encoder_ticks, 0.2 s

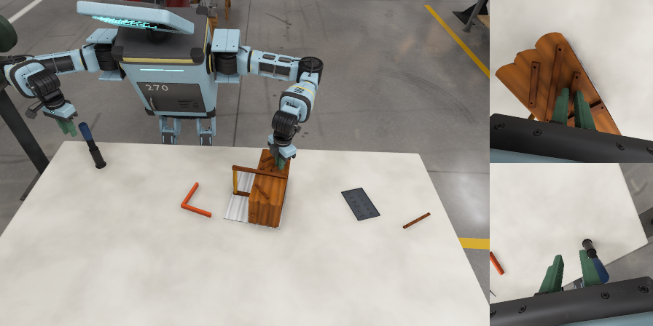R joints 117 66 -77 122 100 -103 77, 401 -309 1051, 0 0 -100, -34 -94 0, 27. L joints 101 83 -83 108 87 -86 150, 414 473 929, 0 0 -100, 82 57 0, 11. Torso joints 436. Base. Camera 1283 387 1823, -70 -4 -71, -5 100 0
3375,2802,1170,3439,3185,881,2927,27,3200,2992,1105,3282,3043,1072,3759,11,436,0,0,2048

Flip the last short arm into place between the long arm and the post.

3375,2802,1170,3439,3185,881,2927,27,3198,2991,1104,3281,3042,1074,3759,8,436,0,0,2048
